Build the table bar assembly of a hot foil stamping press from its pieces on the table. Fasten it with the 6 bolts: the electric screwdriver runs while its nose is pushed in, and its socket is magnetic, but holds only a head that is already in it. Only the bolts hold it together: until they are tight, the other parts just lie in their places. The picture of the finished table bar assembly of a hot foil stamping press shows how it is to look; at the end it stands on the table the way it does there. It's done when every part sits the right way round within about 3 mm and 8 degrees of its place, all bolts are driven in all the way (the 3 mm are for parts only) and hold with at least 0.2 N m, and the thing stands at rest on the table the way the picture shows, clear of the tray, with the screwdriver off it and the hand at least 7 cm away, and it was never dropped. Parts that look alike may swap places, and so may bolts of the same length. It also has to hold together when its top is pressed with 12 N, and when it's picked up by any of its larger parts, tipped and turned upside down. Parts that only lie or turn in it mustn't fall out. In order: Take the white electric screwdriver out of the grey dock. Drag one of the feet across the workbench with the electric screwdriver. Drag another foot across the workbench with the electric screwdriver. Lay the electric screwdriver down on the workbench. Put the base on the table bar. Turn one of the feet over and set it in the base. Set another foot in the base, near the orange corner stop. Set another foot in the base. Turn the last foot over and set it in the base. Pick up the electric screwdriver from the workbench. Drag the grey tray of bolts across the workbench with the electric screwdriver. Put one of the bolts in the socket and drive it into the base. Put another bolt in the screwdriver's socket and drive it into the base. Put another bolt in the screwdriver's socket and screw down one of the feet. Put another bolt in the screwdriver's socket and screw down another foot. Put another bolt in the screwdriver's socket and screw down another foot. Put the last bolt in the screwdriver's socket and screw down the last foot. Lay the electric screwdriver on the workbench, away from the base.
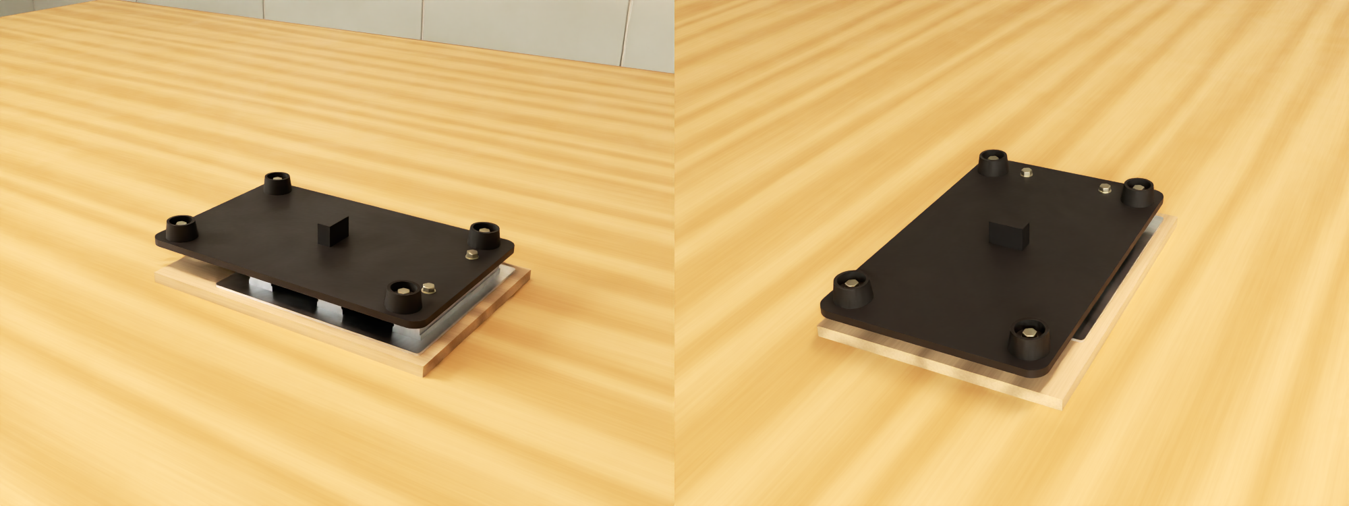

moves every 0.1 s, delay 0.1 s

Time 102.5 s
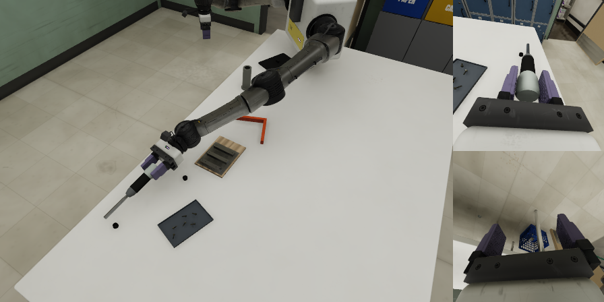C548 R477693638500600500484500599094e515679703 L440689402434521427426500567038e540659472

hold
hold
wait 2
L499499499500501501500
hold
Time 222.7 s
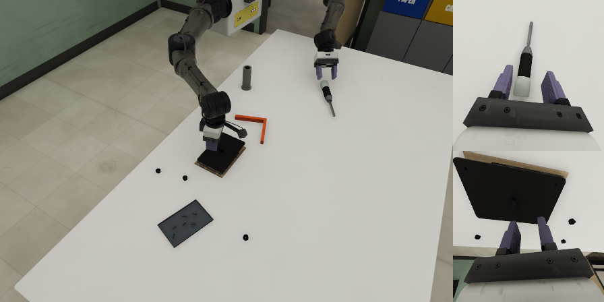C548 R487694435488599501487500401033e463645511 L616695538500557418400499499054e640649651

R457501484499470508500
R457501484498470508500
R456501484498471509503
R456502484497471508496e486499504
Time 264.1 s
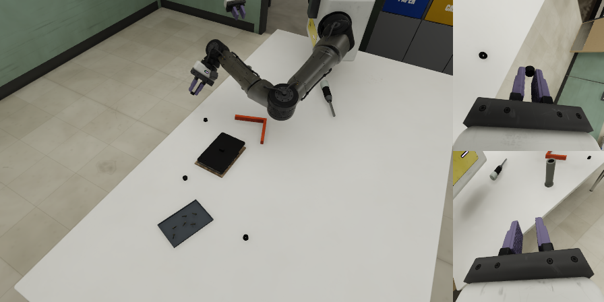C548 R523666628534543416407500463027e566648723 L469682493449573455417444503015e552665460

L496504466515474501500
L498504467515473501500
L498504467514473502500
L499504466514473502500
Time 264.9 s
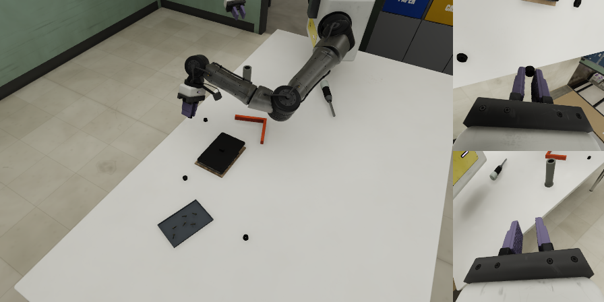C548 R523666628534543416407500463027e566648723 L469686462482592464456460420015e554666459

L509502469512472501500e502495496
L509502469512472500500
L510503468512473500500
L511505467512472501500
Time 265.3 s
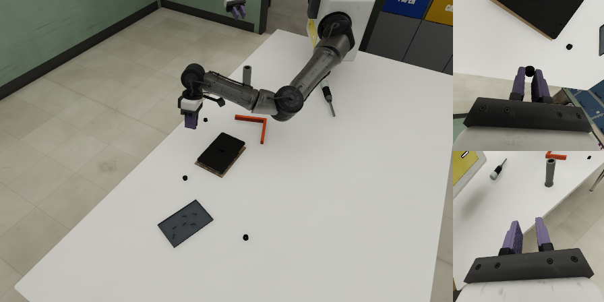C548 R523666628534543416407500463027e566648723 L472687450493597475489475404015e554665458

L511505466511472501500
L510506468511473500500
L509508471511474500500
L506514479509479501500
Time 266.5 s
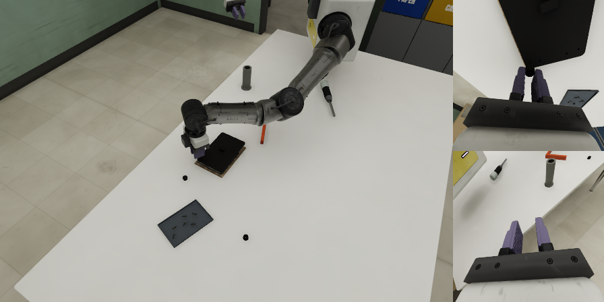C548 R523666628534543416407500463027e566648723 L477699431500600500548500412015e554666458

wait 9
L500502500
L501506500
L501510500
L500513499
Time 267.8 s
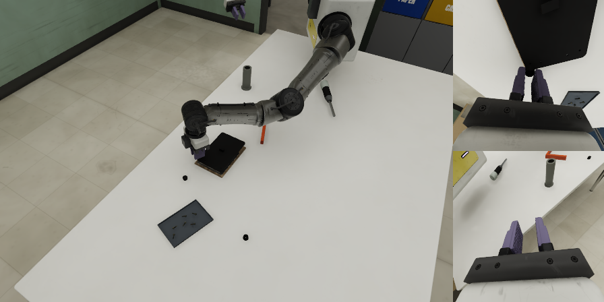C548 R523666628534543416407500463027e566648723 L478701431500600499548500412015e555667458

L500512499501500500500
L500508500
L500504500
hold
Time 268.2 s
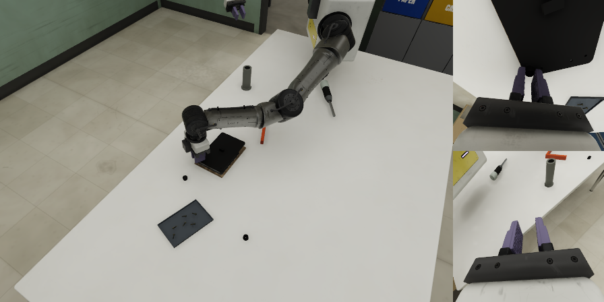C548 R523666628534543416407500463027e566648723 L477705431500600500548500412015e554668459

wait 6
L500501500500500500514
L500501500500500500512
hold
L500501500
hold
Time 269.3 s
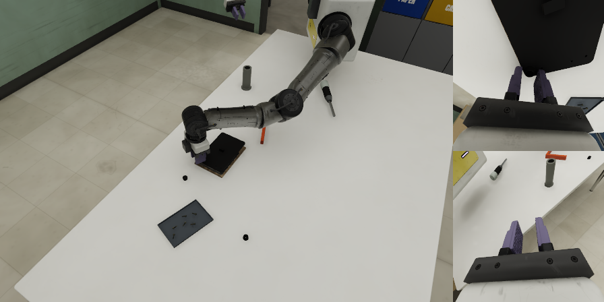C548 R523666628534543416407500463027e566648723 L477705431500600500548500412029e554668459

hold
hold
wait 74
L500499500500500500505
L500495500
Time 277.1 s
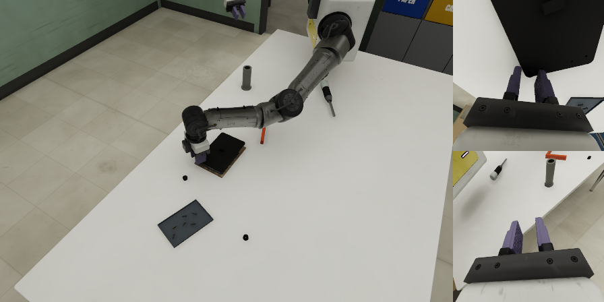C548 R523666628534543416407500463027e566648723 L477705431500600500548500412027e554668459

L500490500
L500481500500501500500
L500473504500503500500
L500475517500507500500
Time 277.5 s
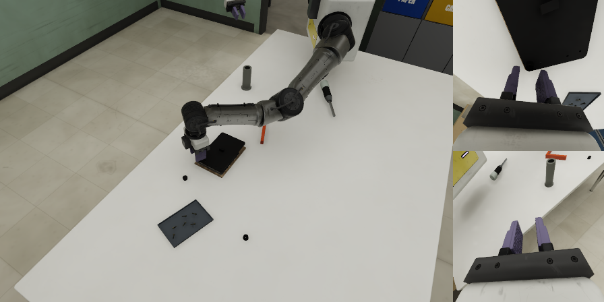C548 R523666628534543416407500463027e566648723 L478697432500600500546500411032e554666458

L501484531500510500500
L502494542500511499500
L502500547500511499500e506509498
L500503549500511500500e505504497
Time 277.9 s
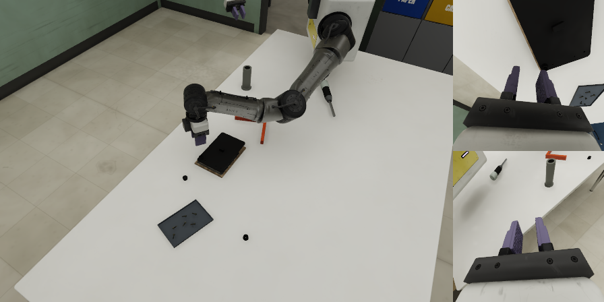C548 R523666628534543416407500463027e566648723 L478693448500600500532500405032e557669457

L499503549501511500500e503499497
L499503549501511500500e499499500
L499504549501511499500e495499503
L498505550501511499500e492499506
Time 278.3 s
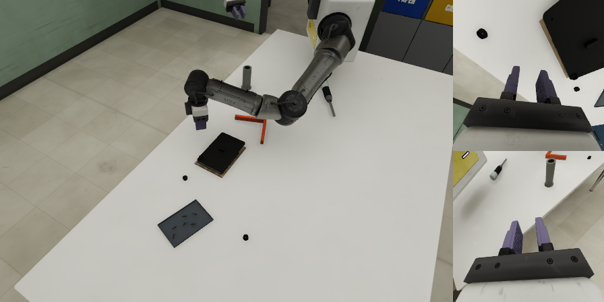C548 R523666628534543416407500463027e566648723 L478694468500600499516499401032e557669457

L497505549501511500500
L498509543501511500500
L499514535501510500500
L500519520500506500500
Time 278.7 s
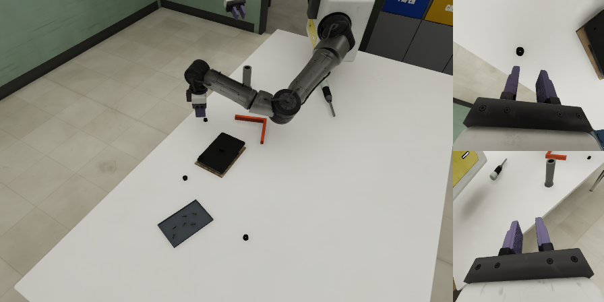C548 R523666628534543416407500463027e566648723 L478698487500600500500500400032e553671461

L501521507500503500500
L502517501
L501512500
hold
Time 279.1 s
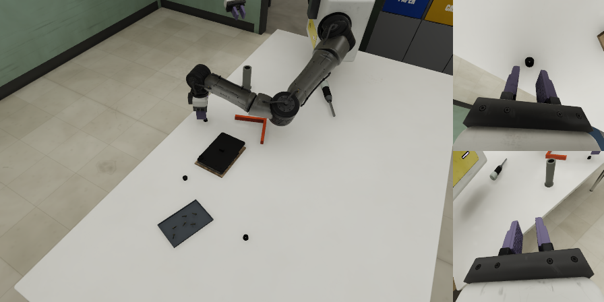C548 R523666628534543416407500463027e566648723 L478705489501600500498500400032e554674461

L500502500
hold
hold
hold
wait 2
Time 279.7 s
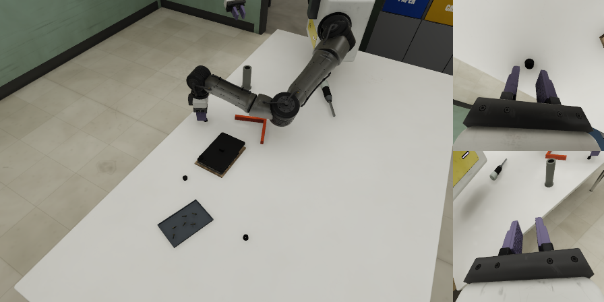C548 R523666628534543416407500463027e566648723 L478706489500600500498500400032e554675461

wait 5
L500500500500500500503
L500502500
L501505501500500500496
L502509501
L502511500
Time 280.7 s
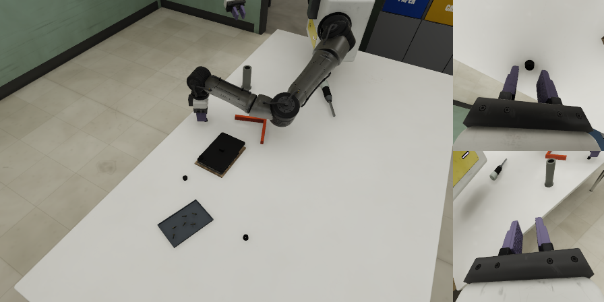C548 R523666628534543416407500463027e566648723 L478708489500600500498500400032e555675461

L501510500
L500508500
L499505500
hold
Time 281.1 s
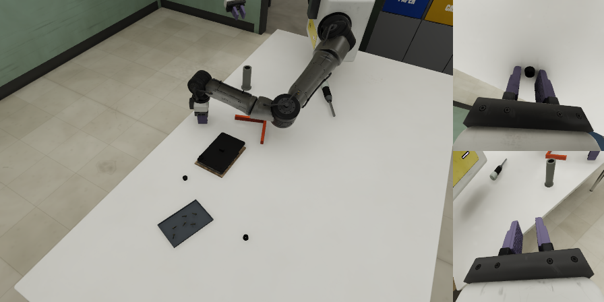C548 R523666628534543416407500463027e566648723 L479711489500600500498500400028e555677462

hold
L500500500500500500472
hold
hold
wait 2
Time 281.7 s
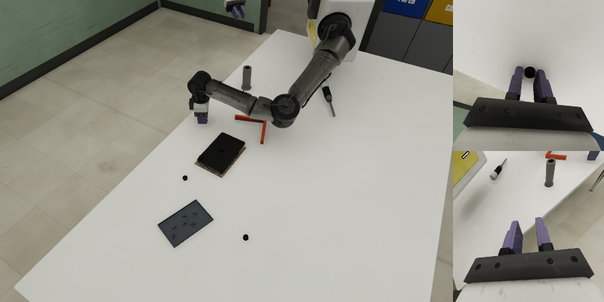C548 R523666628534543416407500463027e566648723 L479712489500600500498500400017e555677462

hold
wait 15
L500497500
L501492500
L500483500500498500500
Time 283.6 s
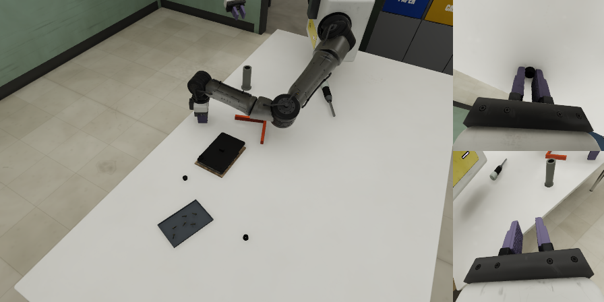C548 R523666628534543416407500463027e566648723 L479710489500600500498500400016e555676461

L500476499500496500500
L505474491500492500500
L512476480500487500500
L518480470500484499500
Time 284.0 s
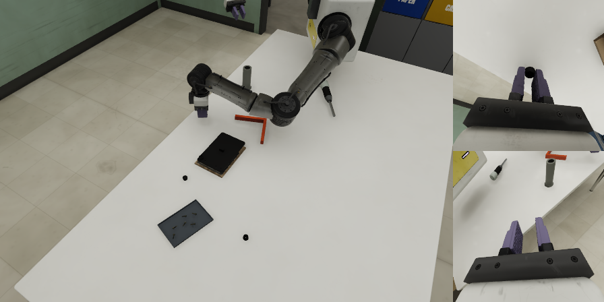C548 R523666628534543416407500463027e566648723 L480701487500600500507500400017e557672458

L520485464500483499500e523486479
L521487462500483500500
L523487462501484500500
L523492465501484500500
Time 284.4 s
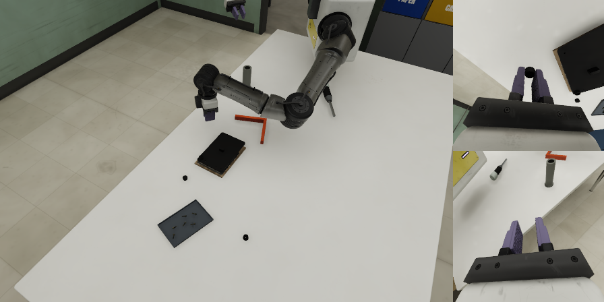C548 R523666628534543416407500463027e566648723 L489694471500600500531500405016e567667449

L521500470500485500500
L513511482500490500500
L505519494500496500500
L500519500
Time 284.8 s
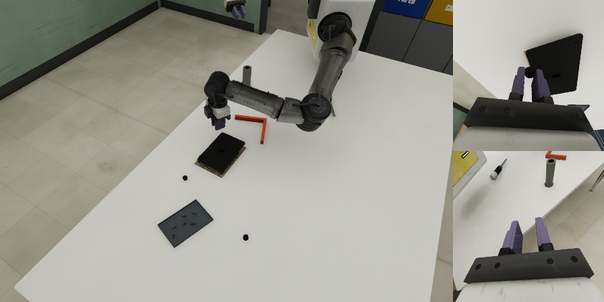C548 R523666628534543416407500463027e567648723 L496696460500600501548501412016e575665445

L499512501
L500506500
hold
hold
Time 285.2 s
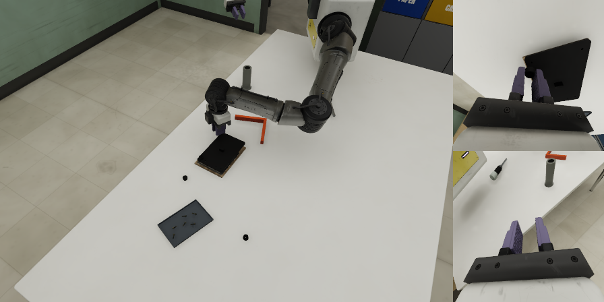C548 R523666628534543416407500463027e566648723 L496701461500600501548501412016e576666445

hold
hold
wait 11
L500501500
L501503500
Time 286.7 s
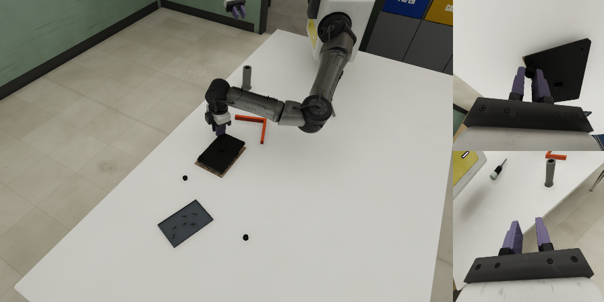C548 R523666628534543416407500463027e566648723 L496701460500600501548501412016e576666445

L501506500
L502510500
L503512500
L502510500
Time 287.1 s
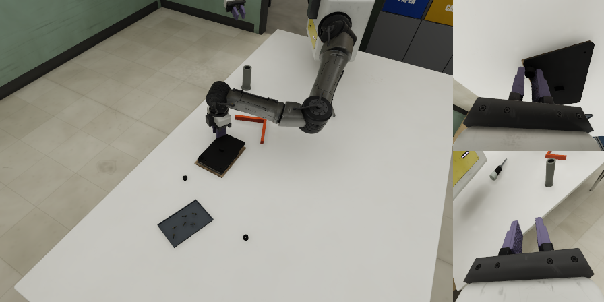C548 R523666628534543416407500463027e566648723 L497704461500600501548501412016e577667445

L500506499
hold
L500501500
hold
hold
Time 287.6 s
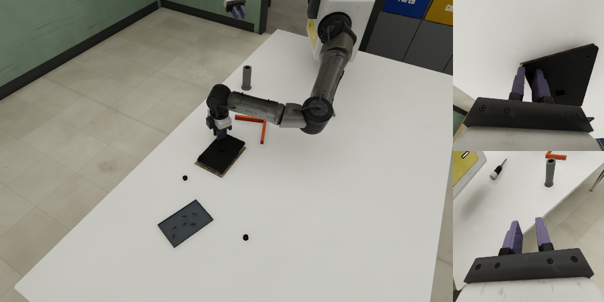C548 R523666628534543416407500463027e566648723 L497706460500600501548501412016e577667445

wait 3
L500500500500499500515
L500500500500499500511
L500500500500500500500
hold
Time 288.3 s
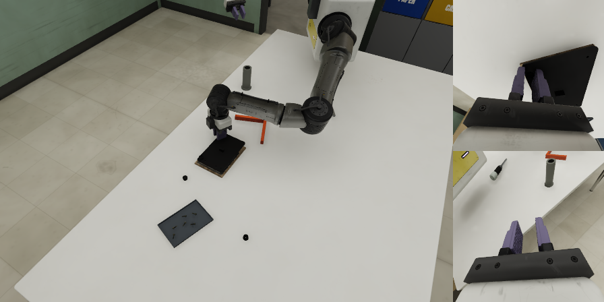C548 R523666628534543416407500463027e566648723 L497706460500600501548501413026e577667445

hold
hold
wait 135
L500498500500500500505
L501494500
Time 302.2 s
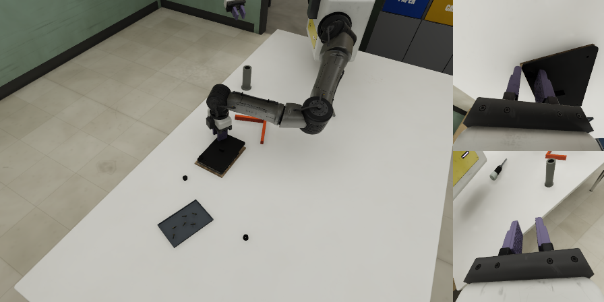C548 R523666628534543416407500463027e566648723 L497706460500600501548501412027e577667445

L501486499500502499500
L501475499501505498500
L502472493502511496500
L506479480502519493500
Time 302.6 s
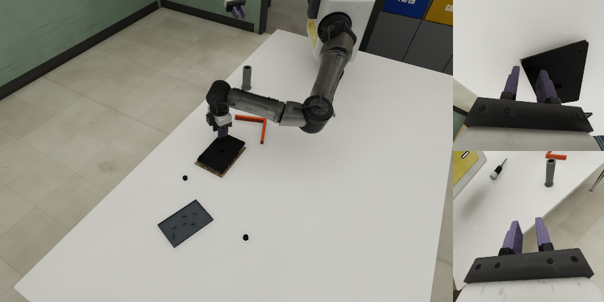C548 R523666628534543416407500463027e566648723 L497697459503600502541500409032e576664444

L510488465502525491500
L512494455502526490500
L512497451501526490500
L511498450500527490500
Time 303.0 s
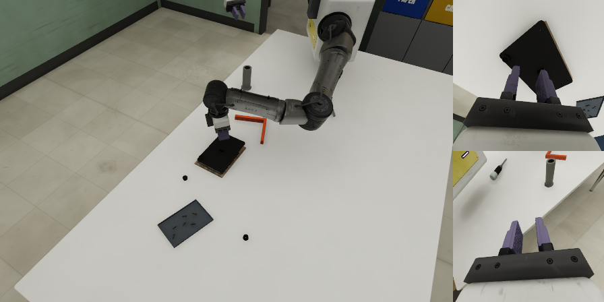C548 R523666628534543416407500463027e566648723 L501693444516599501509500400032e574661444

L511499451499527490500
L511500451497527490500
L512500450496527491500
L513500448495527491500
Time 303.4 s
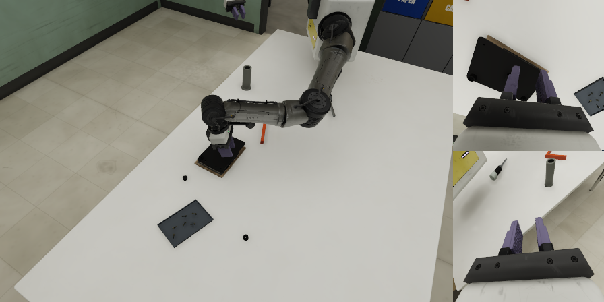C548 R523666628534543416407500463027e566648723 L506693423529595491469500405032e572658445

L512499447494526491500
L511498447494526492500
L511498447493527492500
L510499446491528493500
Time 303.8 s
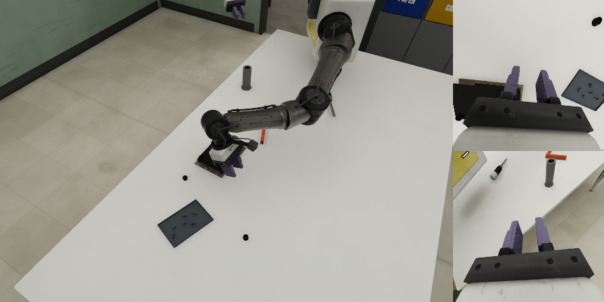C548 R523666628534543416407500463027e566648723 L511693398533589469432500427032e571655445

L509499445491528494500
L509500447491527495500
L508500448490527496500
L507500448489527497500
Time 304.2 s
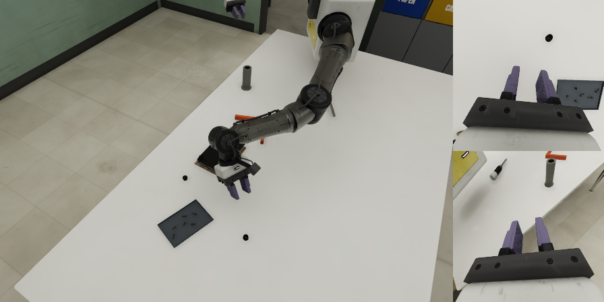C548 R523666628534543416407500463027e566648723 L515693378525583450411500455032e573654443

L506502449489527497500
L504507453490526498500
L502512462491521499500
L500518479494514500500
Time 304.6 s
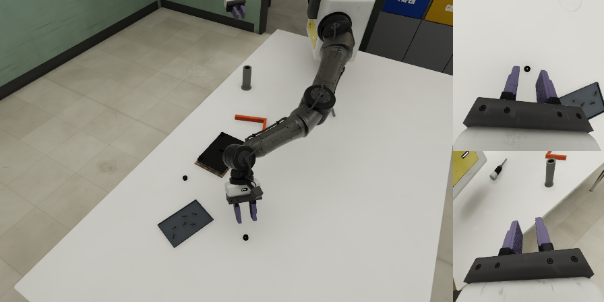C548 R523666628534543416407500463027e566648723 L517695358506574433400500491032e575655443

L499520493496508501500
L499517498498505501500
L499511499
hold
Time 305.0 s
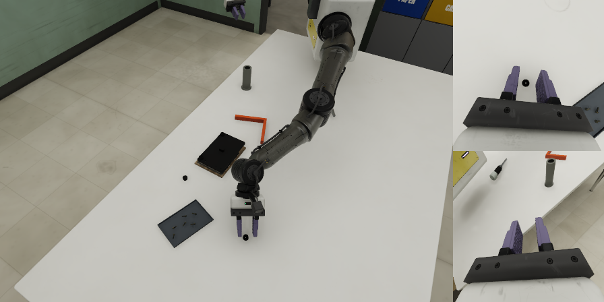C548 R523666628534543416407500463027e566648723 L517702354498571429400499502032e576658443

hold
hold
hold
hold
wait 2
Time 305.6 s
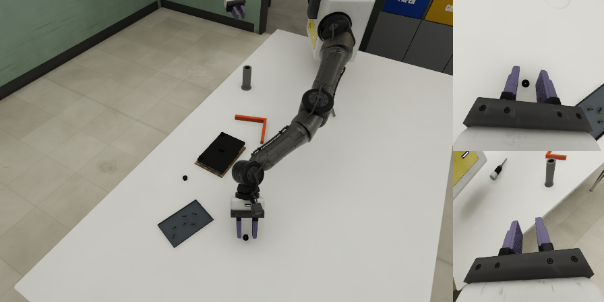C548 R523666628534543416407500463027e566648723 L517703354498571429400499502032e575658443

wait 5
L500502500500500500503
L500504500
L501507501500500500496
L502511501
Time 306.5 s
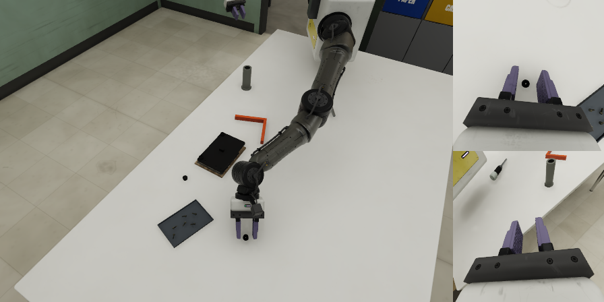C548 R523666628534543416407500463027e566648723 L517704354498571429400499502035e575659443

L502512500
L501510500
L500506500
L500503500
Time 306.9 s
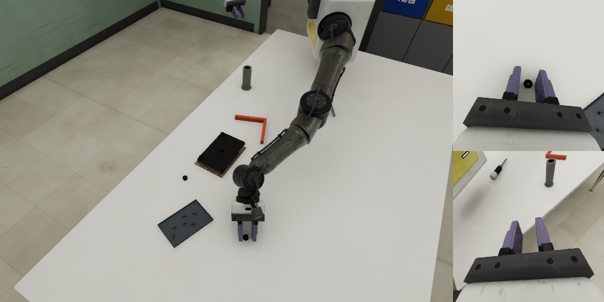C548 R523666628534543416407500463027e566648723 L518708354498571429400499502028e575661444

hold
hold
L500500500500500500472
hold
hold
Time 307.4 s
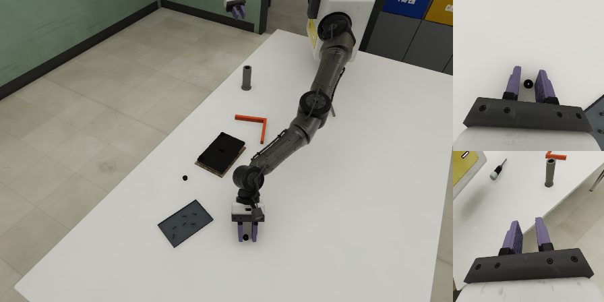C548 R523666628534543416407500463027e566648723 L518709354498571429400499502028e575661444

hold
hold
hold
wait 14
L500498500
